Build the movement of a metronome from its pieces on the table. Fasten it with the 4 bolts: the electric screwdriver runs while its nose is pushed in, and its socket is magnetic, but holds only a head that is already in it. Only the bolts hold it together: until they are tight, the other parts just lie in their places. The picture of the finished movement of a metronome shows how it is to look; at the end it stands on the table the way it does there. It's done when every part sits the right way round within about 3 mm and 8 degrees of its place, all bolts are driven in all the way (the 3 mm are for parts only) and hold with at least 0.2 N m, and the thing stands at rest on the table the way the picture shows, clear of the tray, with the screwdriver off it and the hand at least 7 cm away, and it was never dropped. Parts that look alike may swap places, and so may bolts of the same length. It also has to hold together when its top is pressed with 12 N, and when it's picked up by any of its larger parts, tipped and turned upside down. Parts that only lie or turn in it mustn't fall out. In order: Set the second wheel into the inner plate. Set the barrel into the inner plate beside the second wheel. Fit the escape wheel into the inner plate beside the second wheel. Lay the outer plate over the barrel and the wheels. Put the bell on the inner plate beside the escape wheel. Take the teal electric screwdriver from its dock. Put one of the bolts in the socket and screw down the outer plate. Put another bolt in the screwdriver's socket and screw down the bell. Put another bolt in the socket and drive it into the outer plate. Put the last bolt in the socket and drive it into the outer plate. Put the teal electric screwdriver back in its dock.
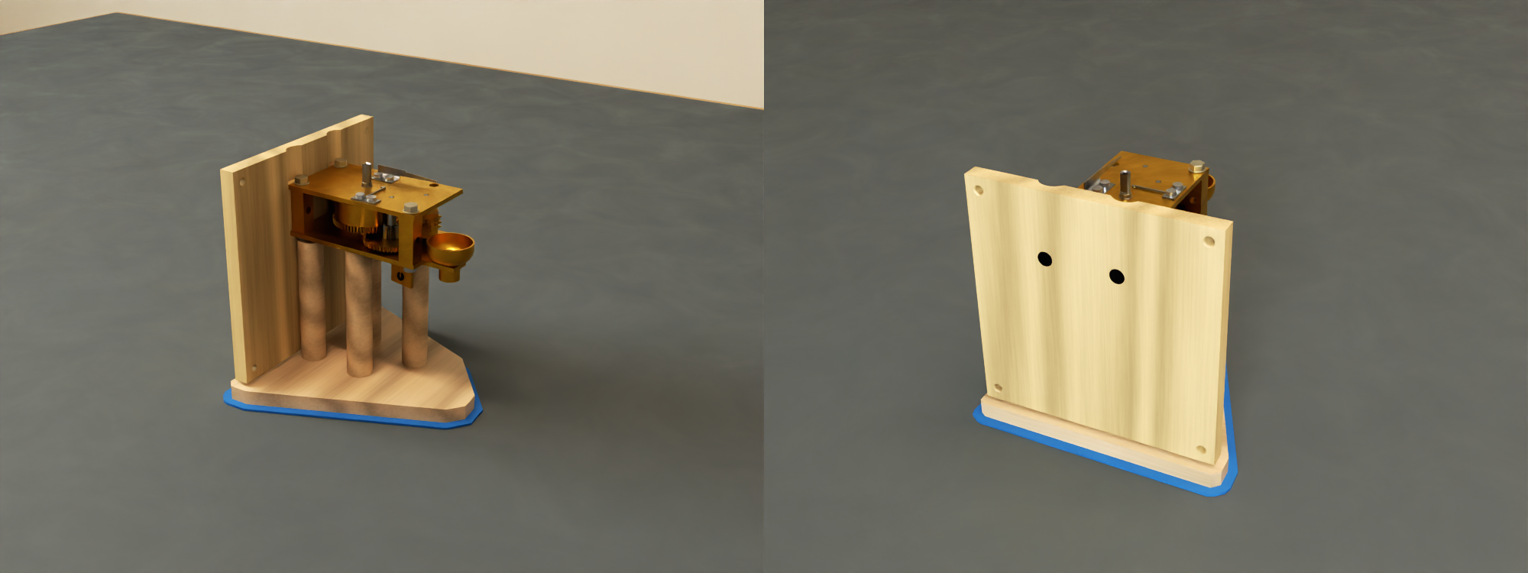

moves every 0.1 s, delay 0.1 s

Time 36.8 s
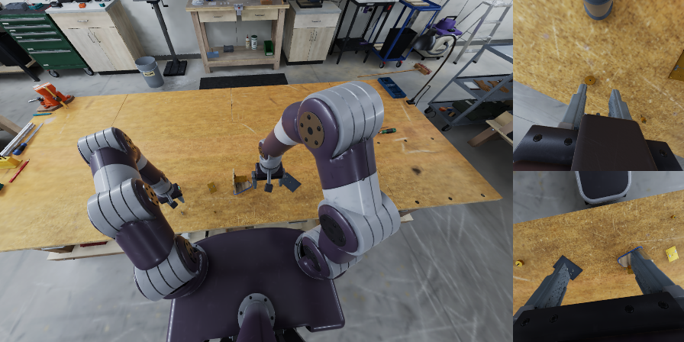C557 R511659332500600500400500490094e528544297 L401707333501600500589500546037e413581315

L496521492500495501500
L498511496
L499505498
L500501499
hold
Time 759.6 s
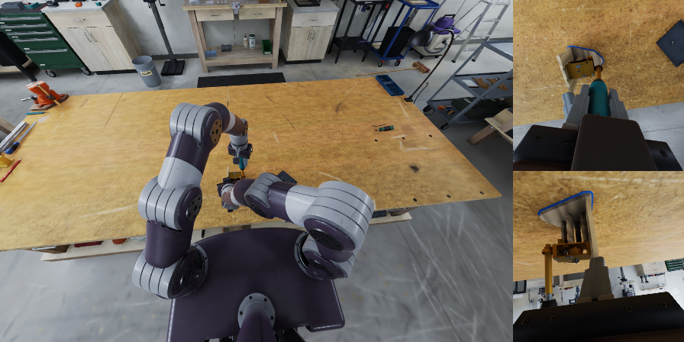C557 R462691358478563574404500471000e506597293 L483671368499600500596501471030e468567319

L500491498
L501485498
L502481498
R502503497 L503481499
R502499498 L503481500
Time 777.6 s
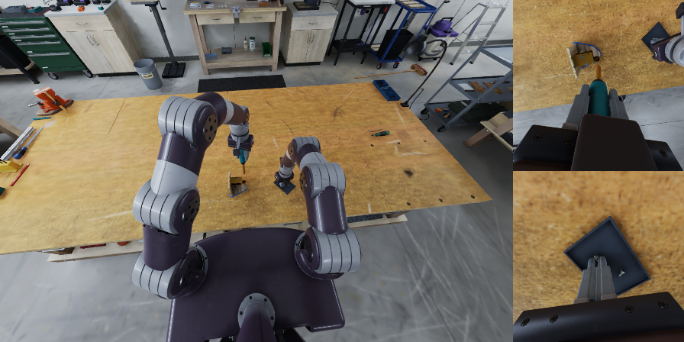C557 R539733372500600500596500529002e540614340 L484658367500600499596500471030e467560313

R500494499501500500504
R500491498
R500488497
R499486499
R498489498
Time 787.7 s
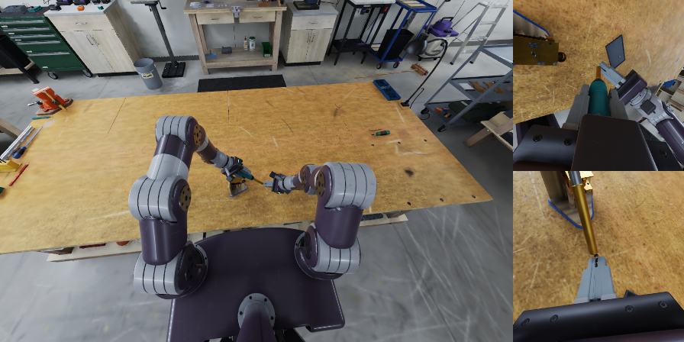C557 R513718364439571534522475594002e546615312 L489687362561579506578439512029e452580326

L502501500
L502501499
L501500498
hold
hold
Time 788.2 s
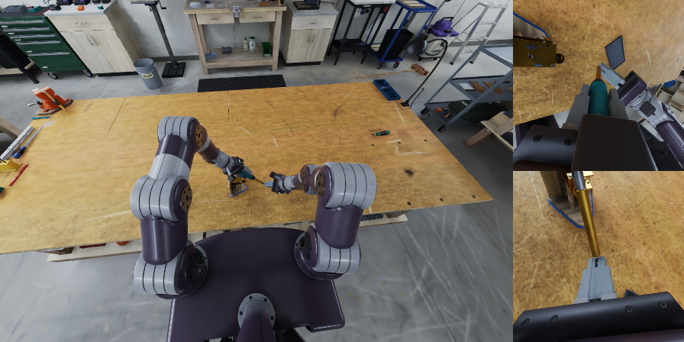C557 R513718364439572534522475594002e546615312 L490688362561579506578439512029e452581326

L500499499
hold
L500500499499501500500
L500500498499501499500
L500499498
L501498498500500498500
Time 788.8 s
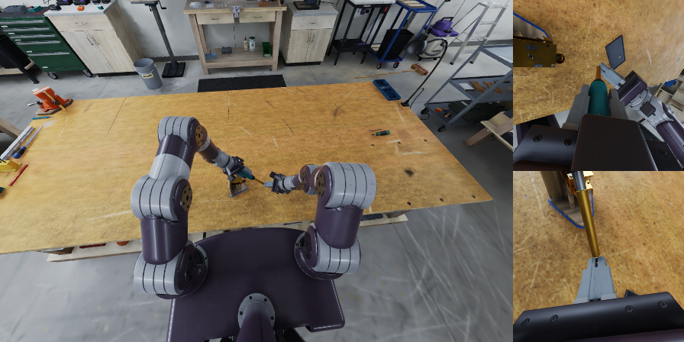C557 R513718364439571534522475594002e546615312 L490688362561579505578439512029e452581326

L501499498501499499500
hold
L500499499500500501500
L500499499501503501500
L500499499509513501500
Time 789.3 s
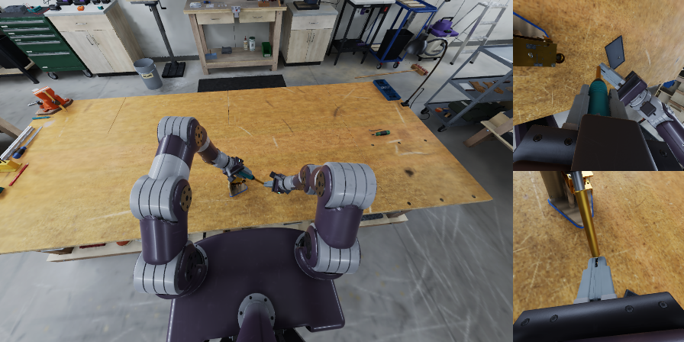C557 R513718364439571534522475594002e546615312 L490688362561579506578439512029e452581326

L500499498517524501500
L501498499521528501500
L501498498522529501500
L501498498522529502500
L501499498522529502500
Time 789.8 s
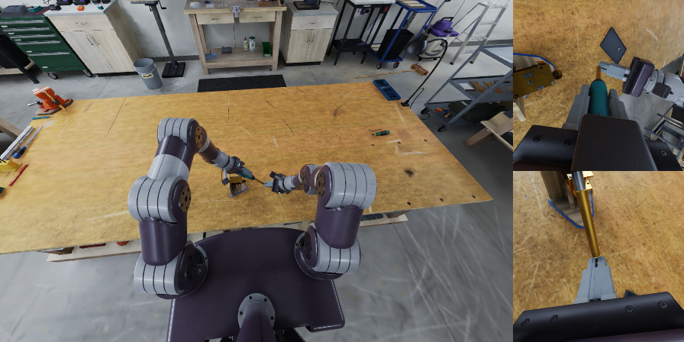C557 R513718364439571534522475594002e546615312 L490688362561579506575444465029e452581325

L501499499522529502500
L500498498521528502500
L500498498521529502500
L501498498518526502500
R500500499 L501499498507511500500
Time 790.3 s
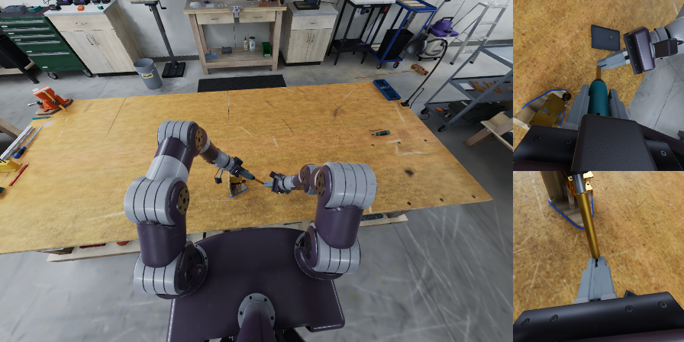C557 R513717364438571534522475594002e546615312 L490688362561579506545471416029e452582324

L501500498496495499500
L501500498491488498500
L500499499492490498500
L500499499495494498500
hold
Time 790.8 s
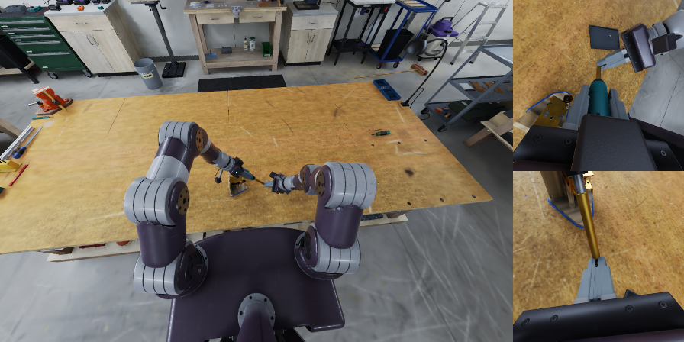C557 R513718364439571534522475594002e546615312 L490688362561579506546470417029e452582324

hold
hold
Le500511485
hold
hold
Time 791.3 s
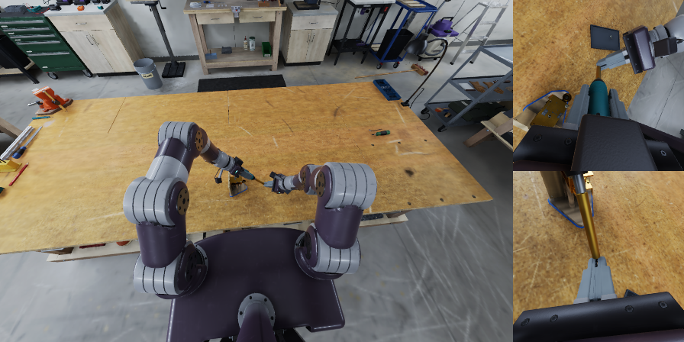C557 R513717364439571534522474594002e546614312 L490687362561579505548469418029e452583322

R499497500500500500515
R499500499500500500514
hold
hold
R500499499
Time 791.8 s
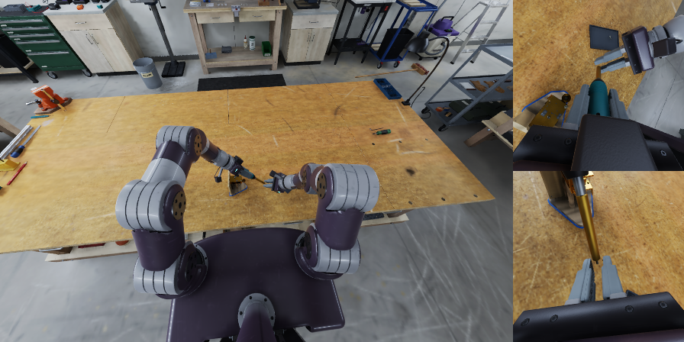C557 R513715364439571534522475594016e546613311 L491686362562578505547468418029e452583320

R501500499
R502503500e502502507
R503505500
R504507500
R505506500e504505507
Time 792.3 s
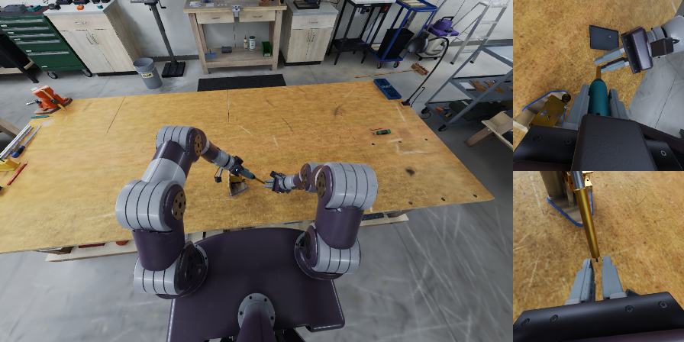C557 R513717364439571534522475594016e547614313 L491686362562578505547468418029e452583320

R504505499
R502503499
hold
hold
hold
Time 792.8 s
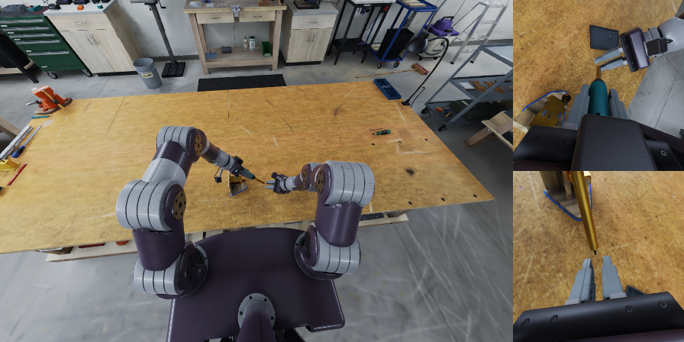C557 R515720364439571534522475594016e548616315 L491686362562578505547468418029e452583320

R500499499
hold
hold
hold
hold
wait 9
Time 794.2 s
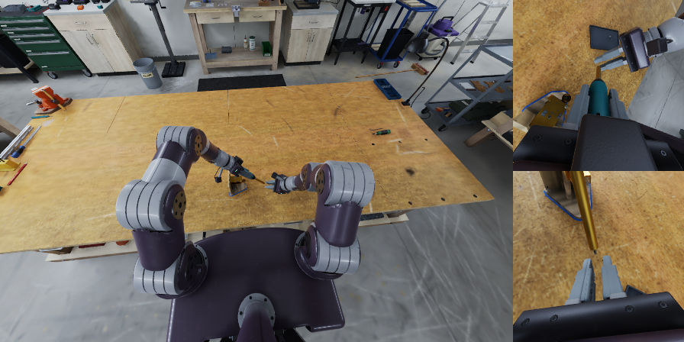C557 R515720364439571534522475594016e548616315 L491686362562578505547468418029e452583320

hold
hold
hold
hold
hold
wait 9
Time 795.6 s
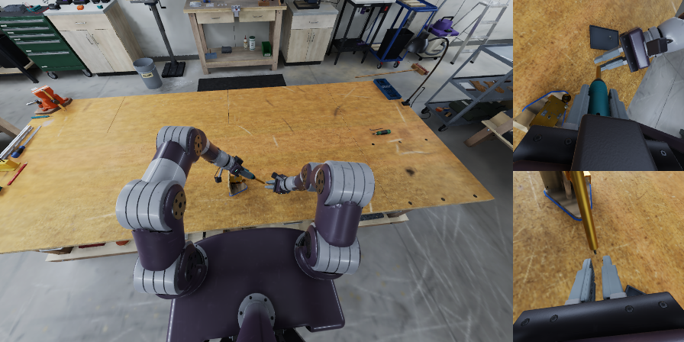C557 R515720364439571534522475594016e548616315 L491686362562578505547468418029e452583320

hold
hold
hold
hold
hold
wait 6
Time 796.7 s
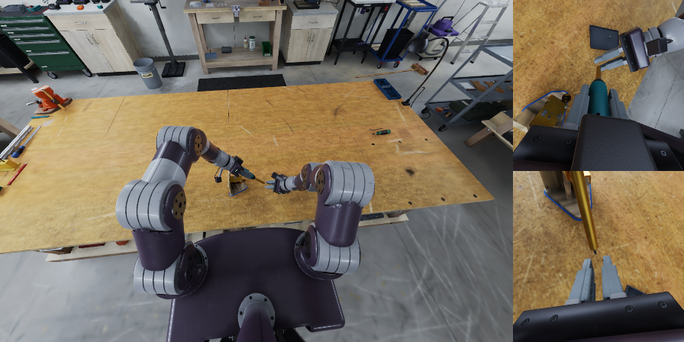C557 R515720364439571534522475594016e548616315 L491686362562578505547468418029e452583320

hold
hold
hold
hold
hold
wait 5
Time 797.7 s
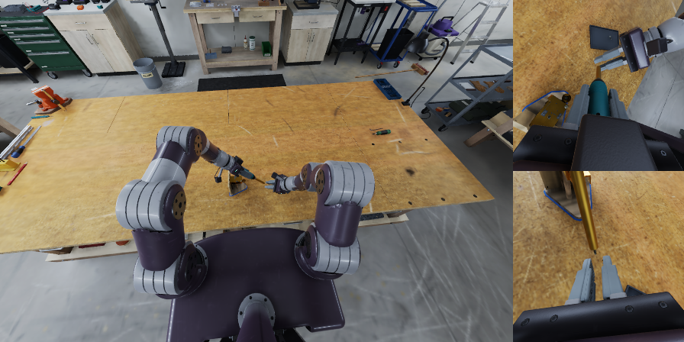C557 R515720364439571534522475594016e548616315 L491686362562578505547468418029e452583320

hold
hold
hold
hold
hold
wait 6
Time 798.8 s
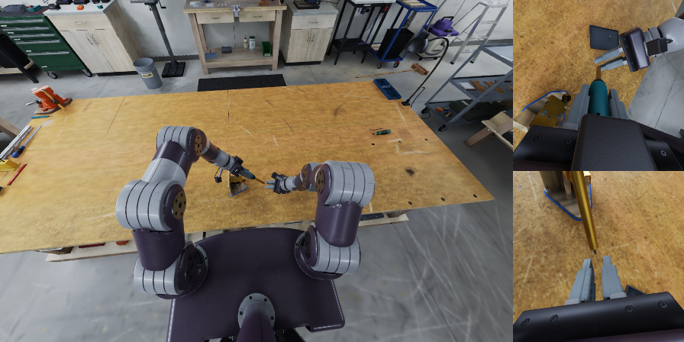C557 R515720364439571534522475594016e548616315 L491686362562578505547468418029e452583320

hold
hold
hold
hold
hold
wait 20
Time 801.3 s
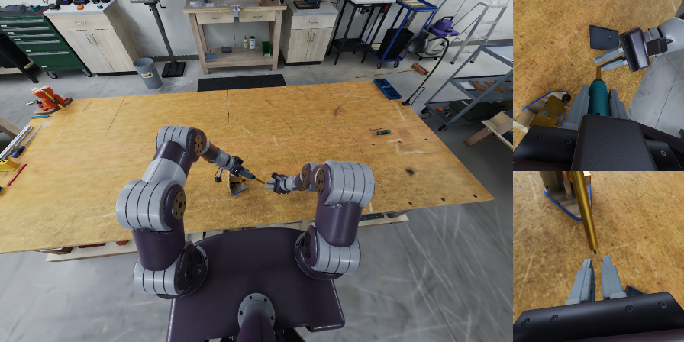C557 R515720364439571534522475594016e548616315 L491686362562578505547468418029e452583320

hold
hold
hold
hold
hold
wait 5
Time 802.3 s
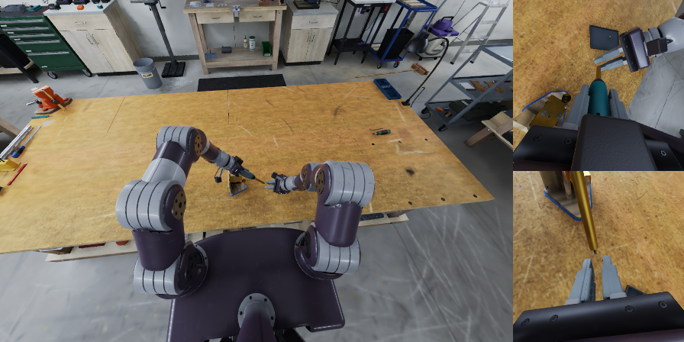C557 R515720364439571534522475594016e548616315 L491686362562578505547468418029e452583320

hold
R500498498 L499497498499499501500
R502497497501498498500e501495503 L497494498498497502500
R502494495503495495500 L495489499496494504500
R500491491507490490500e495481501 L493481499492489507500
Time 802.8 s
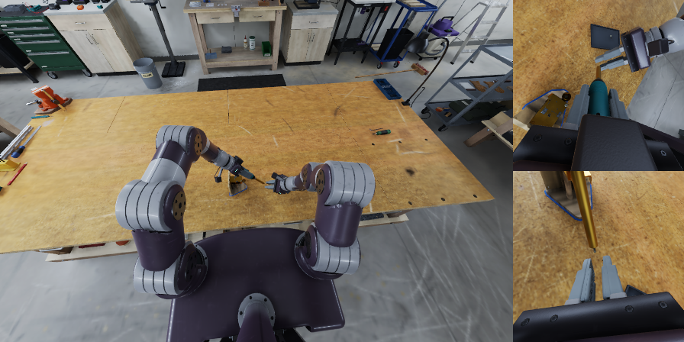C557 R515720364439572534521474594016e548616315 L490686362560580505549468419029e452582320

R497487486510484484484e489473499 L491474498488483511500e507472489
R494481485513478478500e483463497 L488467499486476515500
R491478481515473474500e477460493 L484465499485470518500e511466484
R489476481515469472500e475459490 L479465502486466519500
R489478480514467471500 L474472503487464519500e507480489
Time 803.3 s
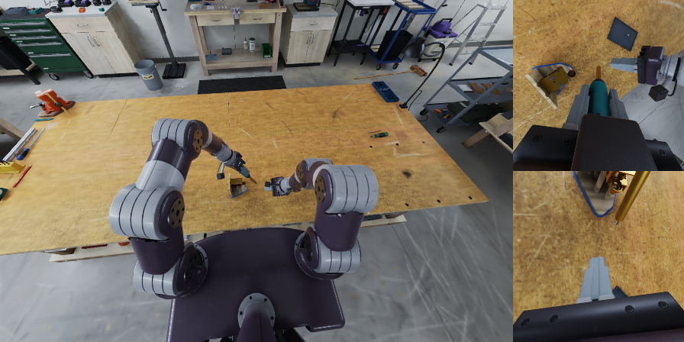C557 R513719358453582531481456588000e542607313 L485680362539592505580468449029e456573315

R489475481512466471500 L470480505489463519500
R490476480510466472500e478470478 L468490504491465518500
R491476480508465472500 L471498503495472515500
R492482477506464472500 L477508501497479511500
R487479484506462472500 L486511500498488506500
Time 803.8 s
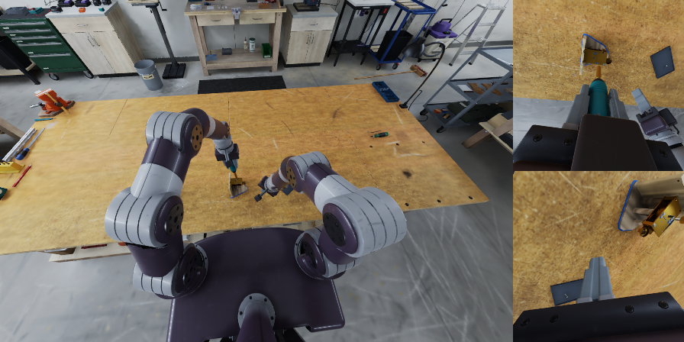C557 R509706349481594529417469546000e530589303 L470671364506600501599494509029e458567312

R483483485505461472500 L492513499499494503500
R478486488504461471500 L495510500500498501500
R475489490503460471500e455488505 L497505499
R472492492503460474500
R470492493504460477500
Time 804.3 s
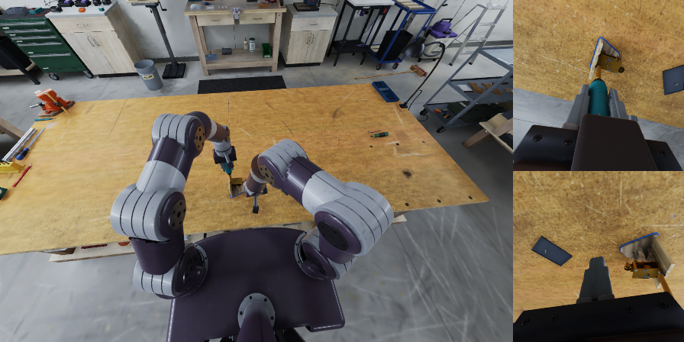C557 R500698342508594534404516478000e512579302 L466677365500600500598500521029e458571315

R470494495506460482500
R469494498508460486500
R468497503510461490500
R469500508512462492500
R468504513514463492500
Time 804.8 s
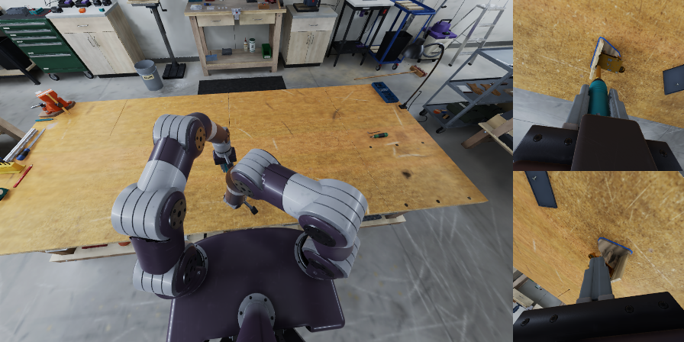C557 R483696342507586551450548428000e499582297 L466678365500600500598500521029e458571316

R469506516515466492500
R472508517516470491500
R475510517516473491500
R480513515513479493500
R485514514510485495500
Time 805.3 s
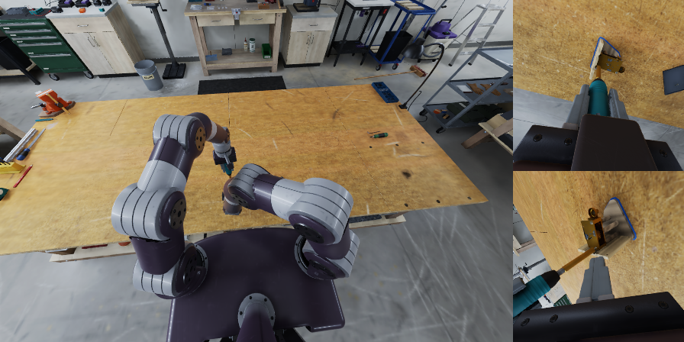C557 R468700350485570569505571429000e496594296 L466678365500600500598500521029e458571316

R491513512506492498500 L501499499
R496511509503497500500
R500509505
R501506502
hold
